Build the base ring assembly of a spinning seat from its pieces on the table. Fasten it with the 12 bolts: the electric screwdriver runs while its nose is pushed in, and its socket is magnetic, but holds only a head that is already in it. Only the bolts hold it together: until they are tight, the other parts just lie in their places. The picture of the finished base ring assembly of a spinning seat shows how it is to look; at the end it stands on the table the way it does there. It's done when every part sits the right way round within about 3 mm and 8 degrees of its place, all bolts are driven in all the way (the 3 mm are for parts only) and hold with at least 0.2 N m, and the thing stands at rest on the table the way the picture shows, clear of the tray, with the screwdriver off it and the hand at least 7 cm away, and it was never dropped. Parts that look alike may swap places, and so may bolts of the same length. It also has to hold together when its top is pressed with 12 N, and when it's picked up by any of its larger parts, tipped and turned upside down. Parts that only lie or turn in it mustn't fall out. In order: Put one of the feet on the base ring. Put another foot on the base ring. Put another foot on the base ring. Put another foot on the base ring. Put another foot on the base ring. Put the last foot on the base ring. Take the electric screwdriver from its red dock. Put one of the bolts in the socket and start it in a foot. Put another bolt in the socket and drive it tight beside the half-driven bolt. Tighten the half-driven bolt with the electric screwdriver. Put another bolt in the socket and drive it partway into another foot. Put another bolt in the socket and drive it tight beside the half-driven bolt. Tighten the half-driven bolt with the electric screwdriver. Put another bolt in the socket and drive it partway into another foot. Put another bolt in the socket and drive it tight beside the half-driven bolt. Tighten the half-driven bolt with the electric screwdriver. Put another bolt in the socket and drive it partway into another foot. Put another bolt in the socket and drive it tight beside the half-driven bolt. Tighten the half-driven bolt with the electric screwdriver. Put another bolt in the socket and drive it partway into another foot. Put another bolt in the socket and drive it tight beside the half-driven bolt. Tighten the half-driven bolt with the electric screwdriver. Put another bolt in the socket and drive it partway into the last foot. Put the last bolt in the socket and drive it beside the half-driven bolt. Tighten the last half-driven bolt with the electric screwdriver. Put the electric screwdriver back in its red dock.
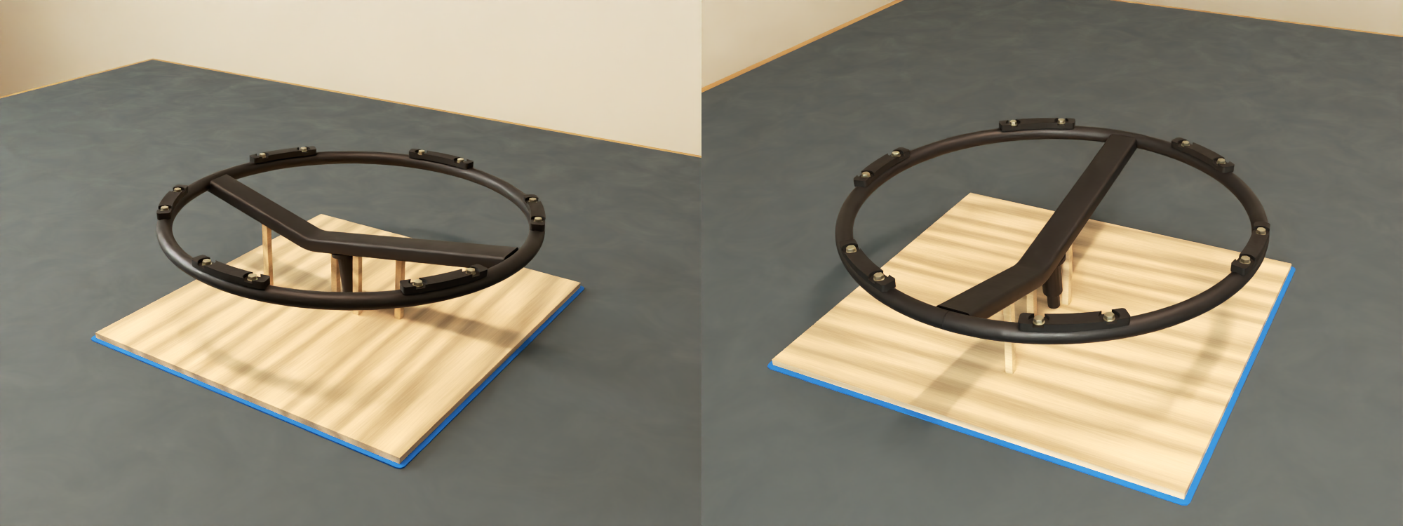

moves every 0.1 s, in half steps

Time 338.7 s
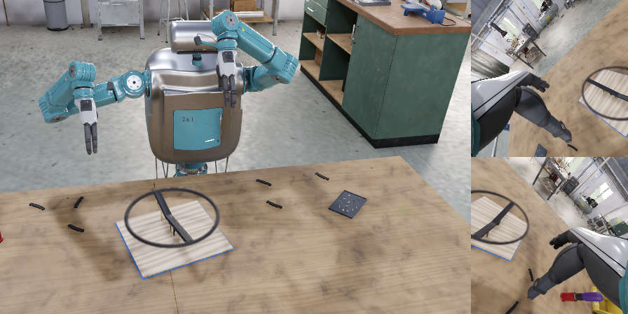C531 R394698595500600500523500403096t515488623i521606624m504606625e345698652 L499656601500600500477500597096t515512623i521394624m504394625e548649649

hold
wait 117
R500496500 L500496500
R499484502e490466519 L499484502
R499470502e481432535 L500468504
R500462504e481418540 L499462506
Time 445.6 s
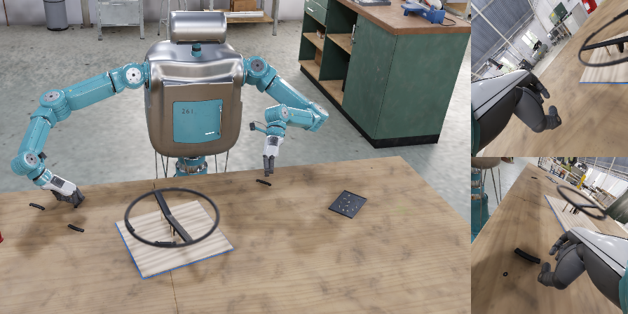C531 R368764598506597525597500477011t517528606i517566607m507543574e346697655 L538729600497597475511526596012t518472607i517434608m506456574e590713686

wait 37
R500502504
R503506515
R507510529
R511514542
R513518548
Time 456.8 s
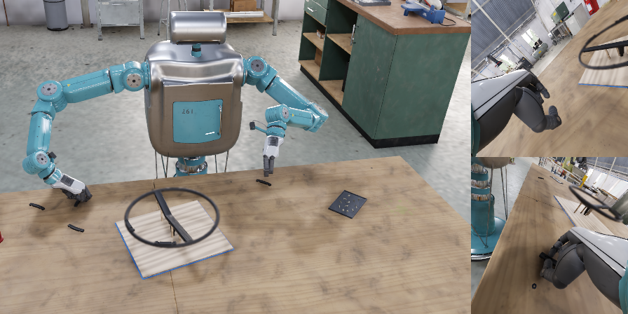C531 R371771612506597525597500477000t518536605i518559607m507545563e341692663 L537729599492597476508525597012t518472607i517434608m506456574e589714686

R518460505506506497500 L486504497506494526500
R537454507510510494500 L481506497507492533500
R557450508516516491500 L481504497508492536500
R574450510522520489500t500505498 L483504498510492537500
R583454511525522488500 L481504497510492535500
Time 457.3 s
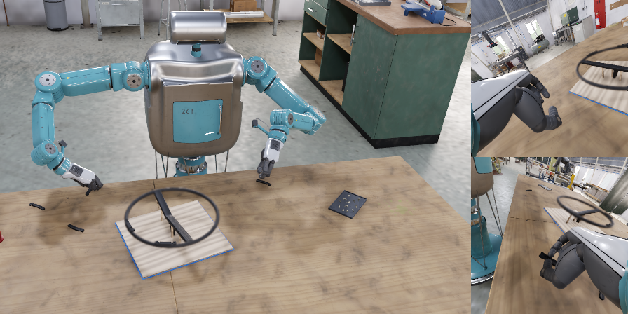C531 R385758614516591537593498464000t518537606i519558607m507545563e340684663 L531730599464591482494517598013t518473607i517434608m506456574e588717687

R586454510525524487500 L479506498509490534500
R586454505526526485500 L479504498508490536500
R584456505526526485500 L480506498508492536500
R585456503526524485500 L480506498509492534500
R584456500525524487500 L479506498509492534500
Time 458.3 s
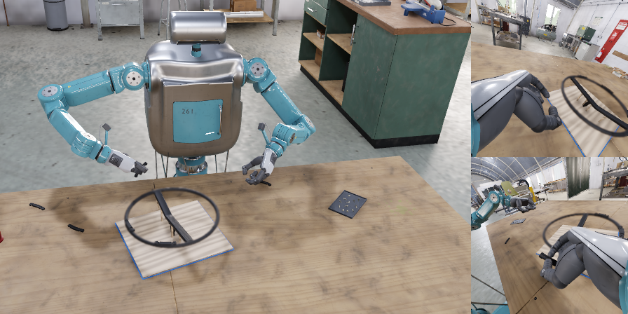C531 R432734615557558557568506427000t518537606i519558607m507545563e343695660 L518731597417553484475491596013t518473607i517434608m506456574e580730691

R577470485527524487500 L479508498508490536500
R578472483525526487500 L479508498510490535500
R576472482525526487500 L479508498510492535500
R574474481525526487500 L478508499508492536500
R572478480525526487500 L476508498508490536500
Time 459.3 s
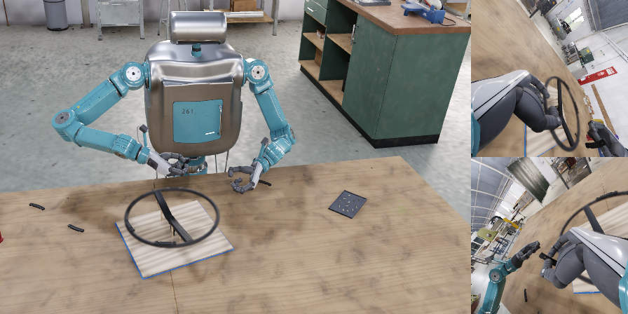C531 R472722604589515542535534413000t518537606i519558607m507545563e358712646 L505733596404495472477458588013t518473607i517434608m506456574e563745699

R561500472525526487500 L475506500509492534500
R560502473525526487500 L476506498509492534500
R556504471527526487500 L478506499507492529500
R555508470527526487500t501505498 L483506502506494523500
R553510469527526487500 L488504501505496516500
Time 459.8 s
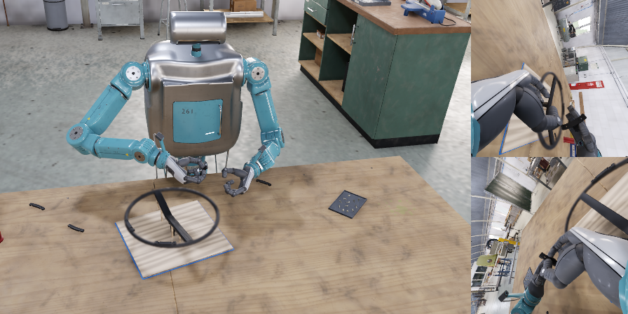C531 R488722596597496522521551417000t518537606i519558607m507545563e372723641 L500733596411472465484448584013t518473607i517434608m506456574e553750703

R547512471525524488500 L493502501502498508500
R541510474522522489500 L496500500
R531510480518518492500
R521506486512512495500 L500500500500500500500
R509504491506508497500
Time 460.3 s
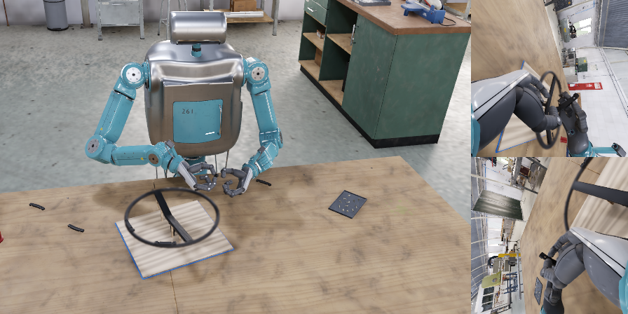C531 R497724590599486505513563423000t518537606i519558607m507545563e387735643 L499733596412470464485447583013t518473607i517434608m506456574e551750703

R504502497503504499500
hold
R500500500
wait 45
L495496497
L490490493503498499500
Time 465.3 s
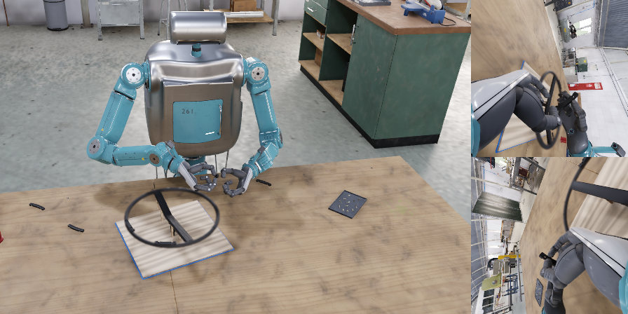C531 R497724589599486504512564424000t518537606i519558607m507545563e388736644 L499733595411470464484447583013t518473607i517434608m506456574e551750703

L483482486
L478476481505498498500
L477480483e483500477
L479486489503498499500e493498483
L483494493
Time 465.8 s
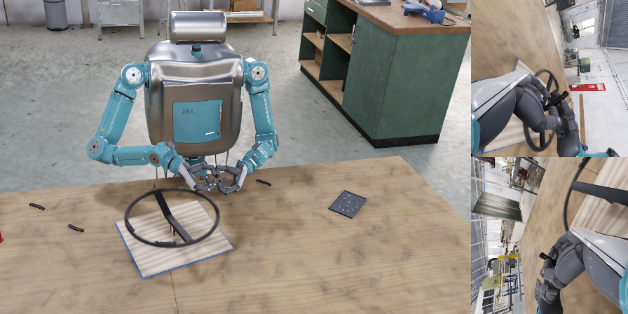C531 R497724589599486504512564424000t518537606i519558607m507545563e388736644 L494728591412472462483444581013t518473607i517434608m506456574e547750698

L488496496e505498491
Re496496495
hold
L500500500
Lt500495500i500504500
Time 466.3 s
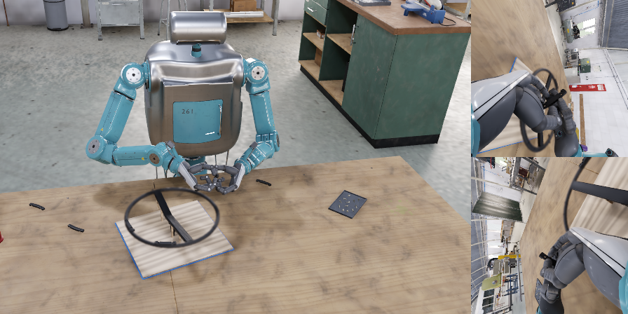C531 R497724589599486504512564424000t518537606i519558607m507545563e387736643 L492728591412472462483444581013t518473607i517434608m506456574e547750697

Lt500498499i500502499
Lt500496499i500504499m500500498
Lt500495498i501505498m500500497
Rt501505497 Lm500500497
Lt501496499m500500497
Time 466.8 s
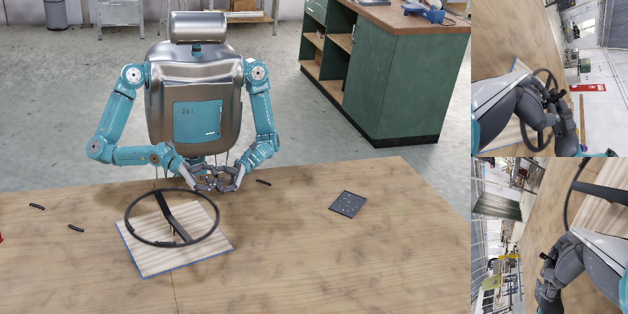C531 R497724589599486504512564424000t518537606i519558607m507545563e387736643 L492728591412472462483444581003t518466605i518440606m506456571e547750697

Lt500497499i500503499m500500497
Lm500500497
Lt500499500i500501500m500500497
Lt500498499i500502500m500500497
Lm500500497
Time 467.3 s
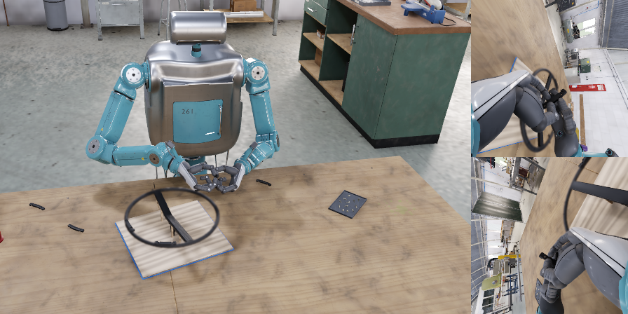C531 R497724589599486504512564424000t518537606i519558607m507545563e387736643 L492728591412472462483444581001t518464605i519442606m507456566e547750697

Lt501496499i501503500m500500497
Li501504499m500499498
Lt501495499m500499498
hold
hold
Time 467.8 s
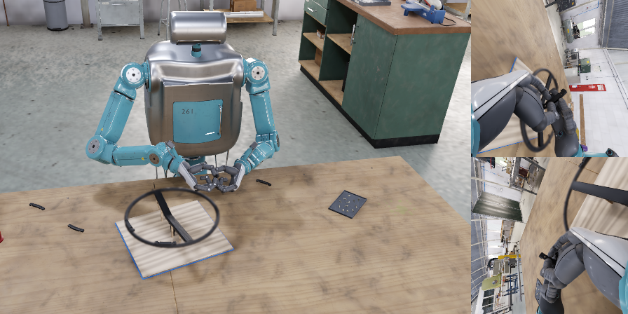C531 R497724589599486504512564424000t518537606i519558607m507545563e387736643 L492728591412472462483444581000t518464606i519442607m507455563e547750697

Lt500495498
hold
Li500504498
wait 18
Rt500505498
hold
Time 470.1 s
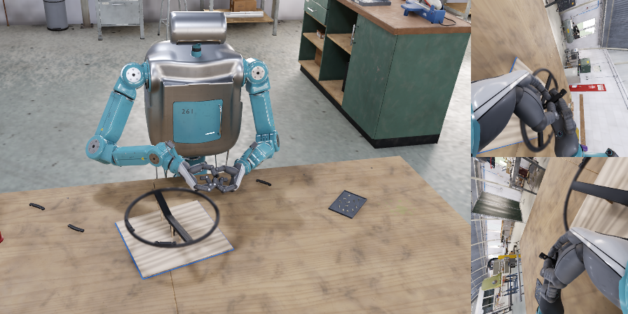C531 R497724589599486504512564424000t518537606i519558607m507545563e387736643 L492728591412472462482444581000t518464606i518442607m507455563e547750697

hold
hold
hold
hold
hold
Lt501495498
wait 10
Rt500503499i500497499
Rt500501500i500499500
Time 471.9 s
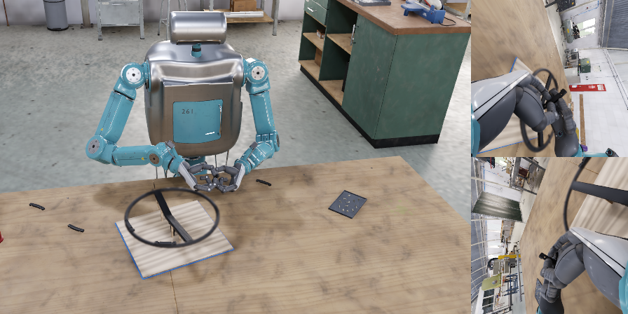C531 R497724589599486504512564424000t518537606i518558608m507545563e387736643 L492728591412472462483444581000t518464606i518442607m507455563e547750697

Rt500499500i500501500
Rt500498500i500502500
Rt500497500i500503499
Rt500496500i500503500
Rt500494500i499505500m500499503
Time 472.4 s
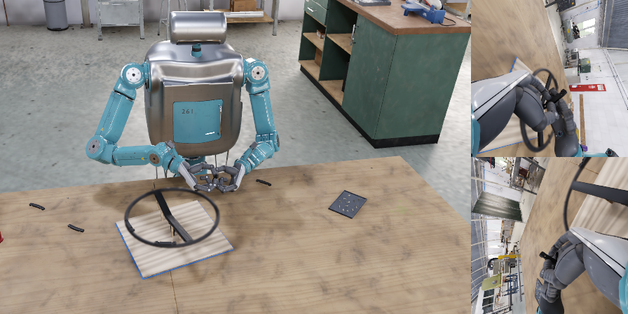C531 R497724589599486504512564424004t518534606i518561607m507545563e387736643 L492728591412472462483444581000t518464606i518442607m507455563e547750697

Rm500498507
Rt500496500m500498507
Rm500500507
R498500499m500500505
R491500500 L502502501
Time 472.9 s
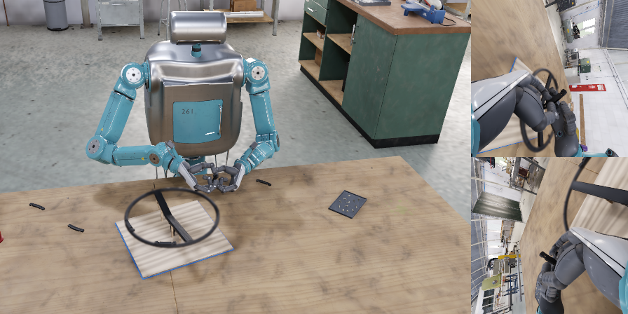C531 R497724589599486504512564424011t518529606i517565607m507543572e387736643 L492728591412472462483444581000t518464606i518442607m507455563e547750697

R482502499 L505504503
R470504500 L508504502498500499500
R462504498496498503500 L510504503496504498500
R459504496493496508500 L511504501494508494500
R463504493489494512500 L510504499491512488500
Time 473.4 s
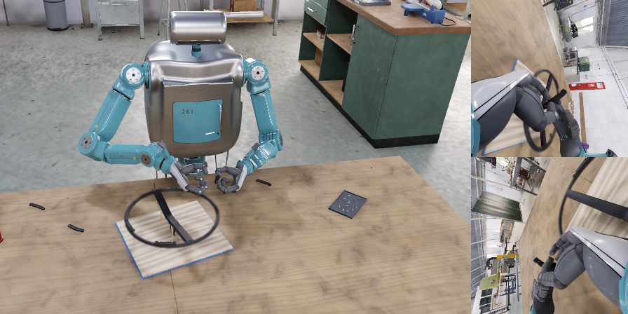C531 R489725589599489506511562422011t518529606i517565607m507543574e379732644 L494729592410473465484447583000t518464606i518442607m507455563e552749697

R468500492483492518500 L506502494486516483500
R473498490479488523500 L504504493483520482500
R477498492477486526500m500501501 L505502491479524480500
R480498491477488526500 L505502491480524478500
R481496494476488528500 L503502490480524478500
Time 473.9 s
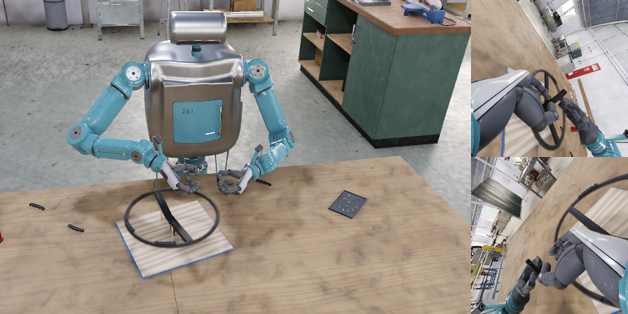C531 R482726587598511515508548413011t518529606i517565607m507544574e372722639 L495730591402486486492463592000t518464606i518442607m507455563e562742689

R481496494476486528500 L500502491480524478500
R481496494476486528500 L500502491478524477500
R481498494477488526500e487464486 L500502491478524477500
R481498492475488525500 L500502491479524480500
R480498491476488528500 L499502490480524478500
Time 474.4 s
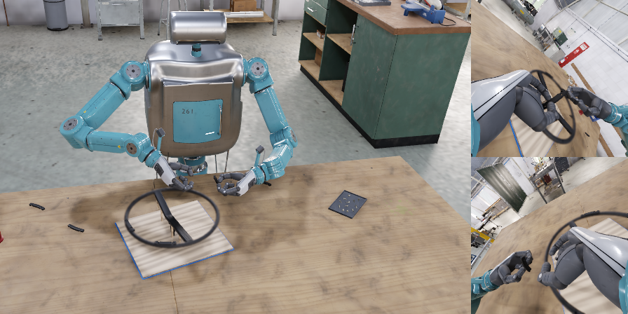C531 R476726586590539521509529405011t518529606i517565607m507544574e368713635 L495732589401505509508481598000t518464606i518442607m507455563e561737679

R481498494476486528500 L499502490480524478500
R482498495476486528500 L498502492480524478500
R482498495477488526500 L499502493480524478500
R484498496477488526500 L499500493478524477500
R484498496474488527500 L498500492478524477500
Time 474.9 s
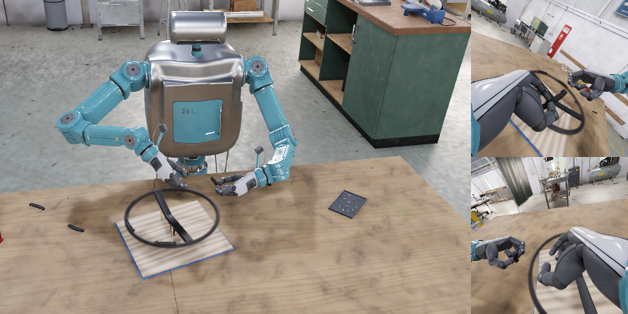C531 R471727584575564519516510402011t518529606i517565607m507544574e367707633 L495733588408529527527496596000t518464606i518442607m507455563e559730668

R484498496476486528500 L498500492480524478500
R484498496476486528500 L497500494480524478500
R482498495477488526500 L495502493480524478500i501505498
R482500495477488526500 L496502491480522478500
R484500496477488526500 L497500494480524478500
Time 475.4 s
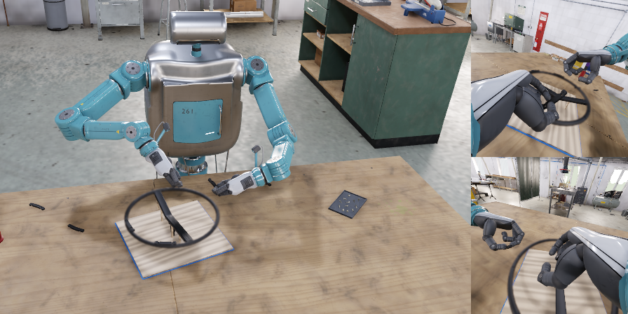C531 R466728582555583509527493404011t518529606i517565607m507544574e367703631 L494734586424552538548505588000t518464606i519442607m507455563e556721658

R484500496474488527500 L498500495478524477500
R484502496476486528500 L497502494478524477500
R485502494476486528500 L496502495480524478500
R484502496477488526500 L494502494480524478500
R483500498477488526500 L496502495480524478500
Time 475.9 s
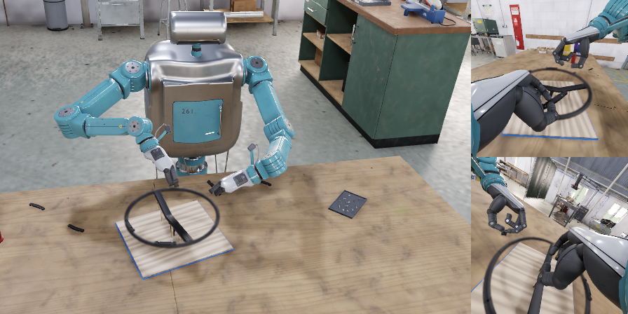C531 R461728581532595494541480411011t518529606i517565607m507544574e367700630 L494736585446573541567508573000t518464606i519442607m507455563e551711651

R483500498477488526500e496484498 L496502495479524480500
R486502497479490523500 L496502495479522480500
R488500496483492518500 L495502497478524477500
R492500498489494512500 L496504495478524477500
R496500500493496508500 L497506496480522478500
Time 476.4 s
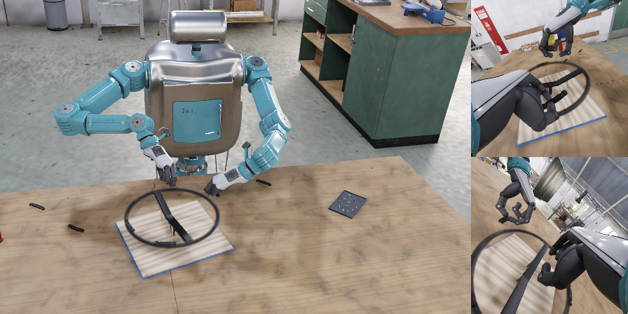C531 R457728579516597479553474419011t518529606i517565607m507544574e366697630 L494737584471589535583505555000t518464606i519442607m507455563e546704646

L496508498483520482500
L496512498485518485500
L496518498490512490500
L498522499493508492500
R500500500 L500520500
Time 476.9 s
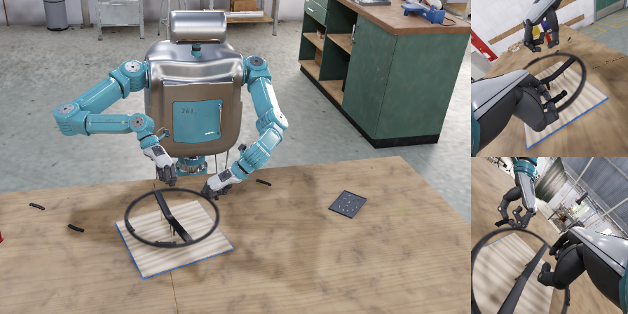C531 R456729579514597478554474420011t518529606i517565607m507544574e366697630 L494742583488596527591500543000t518464606i519442607m507455563e544702645

L500512500
L500506500
hold
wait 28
L500502500
L499506502
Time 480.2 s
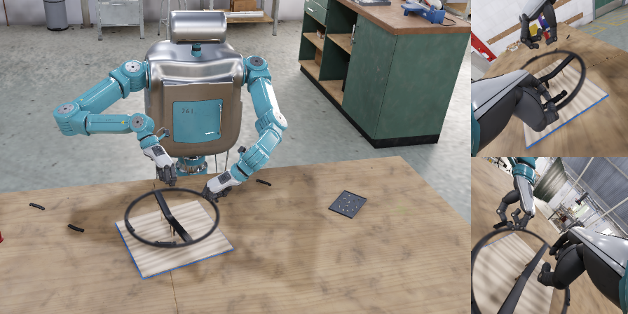C531 R456729579514597478554474420011t518529606i517565607m507544574e366697630 L494743583488596526591499542000t518464606i519442607m507455563e543703645

L499510502499502502500
L499510502
L499510502
L500512500500502500500
L500512500
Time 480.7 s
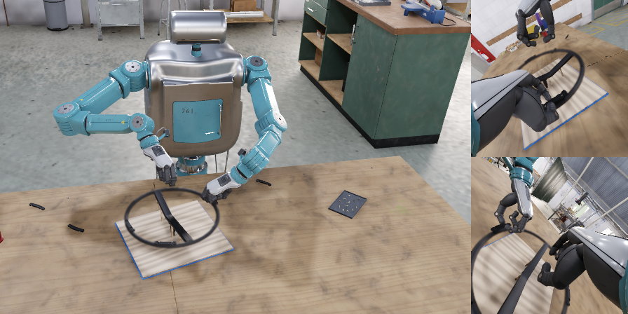C531 R456729579514597478554474420011t518529606i517565607m507544574e366697630 L494746583488596526591500541000t518464606i519442607m507455563e543704645

L498512499501502503500
L500510500
L500508500500500500500i501505497
L502506501
L500504500
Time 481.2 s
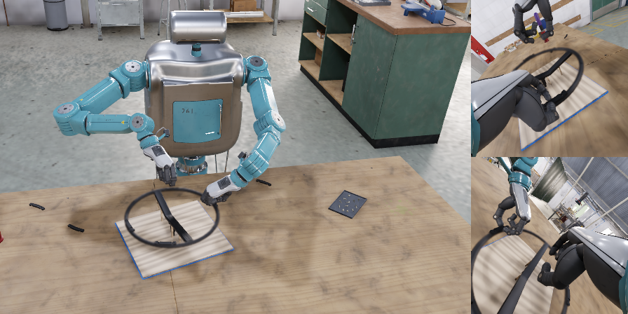C531 R456729579514597478554474420011t518529606i517565607m507544574e366697630 L494748583487596527592501540000t518464606i519442607m507455563e542705645

L501504498
hold
L500502500
L500502500
L500504500
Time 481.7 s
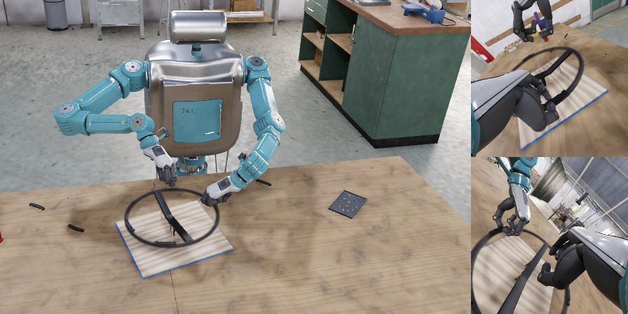C531 R456729579514597478554474420011t518529606i517565607m507544574e366697630 L494749583487596527592501540000t518464606i519442607m507455563e541705645

hold
L500500500
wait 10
Lt500498499i500502499
Lt500501500i500499500
hold
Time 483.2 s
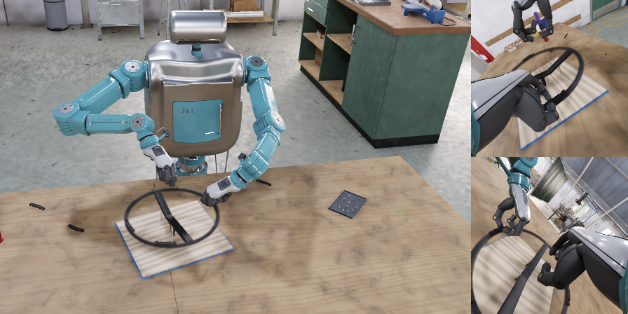C531 R456729579514597478554474420011t518529606i517565607m507544574e366697630 L494749583488596527592501540002t518465606i519441607m507455563e541705645

Lt500502500i500498500
Lt500503501i500497500
Lt500504500i500496500
Lt500509501i499491500m500501505
Lt499509501m500502507
Lm500501509
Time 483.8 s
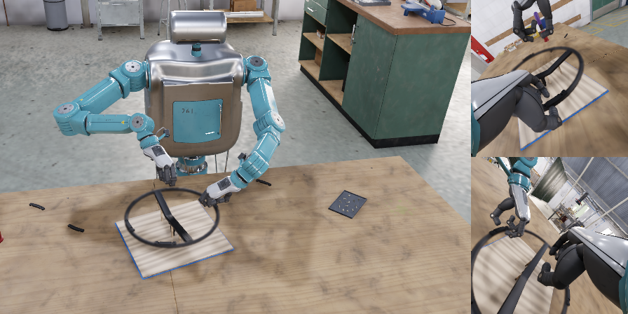C531 R456729579514597478554474420011t518529606i517565607m507544574e366697630 L494749583488596527592501540015t518474607i518432607m507457568e541705645

Lt499502499
Li499499501m500499504
hold
L500496500m500500502
L502492501
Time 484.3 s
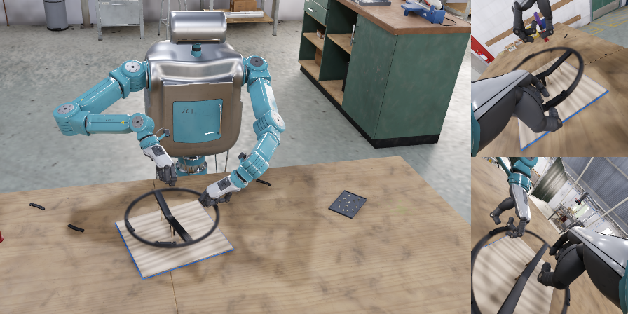C531 R456729579514597478554474420011t518529606i517565607m507544574e366697630 L494749583488596527592501540017t517475606i517431608m507456574e541705645

L503478495
L507462488
L508458481
L507466479
L505480482
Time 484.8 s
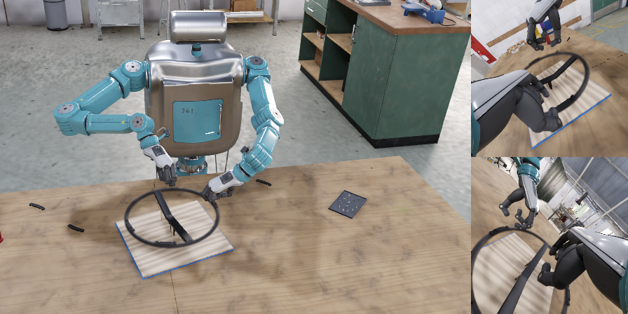C531 R456729579514597478554474420011t518529606i517565607m507544574e366697630 L496740579487596527592501540017t517475606i517431608m507457574e539698643

hold
hold
hold
hold
L500500500
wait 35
B500499500
B498492500
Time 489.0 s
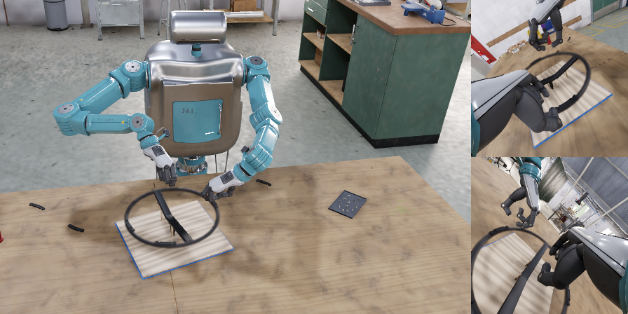C531 R456729579514597478554474420011t518529606i517565607m507544574e366697630 L496740579487596527592501540017t517475606i517431608m507457574e537695642

B494480500
B489468500
B486457500
B484449500
B483444499
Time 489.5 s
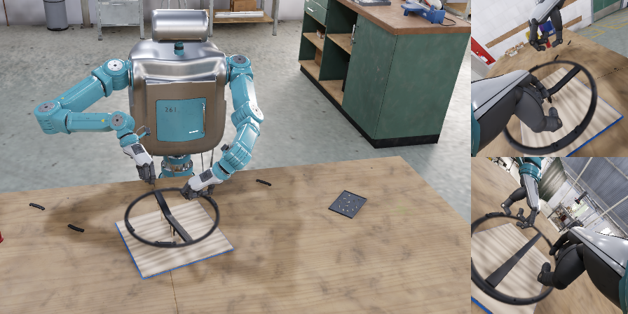C531 R436728581514597478554474420011t518529606i517565607m507544574e346697631 L476740580487596527592501540017t517475606i517431608m507457574e517696643

B482443499
B482445500
B484449500
B487457500
B490467500
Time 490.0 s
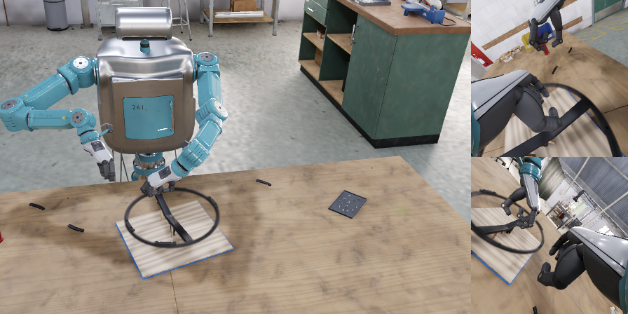C531 R405729583514596478554474420011t518529606i517565607m507544574e315697634 L445740582488596527592501540017t517475606i517431608m507457574e486695645

B493479500
B497491500
hold
hold
hold
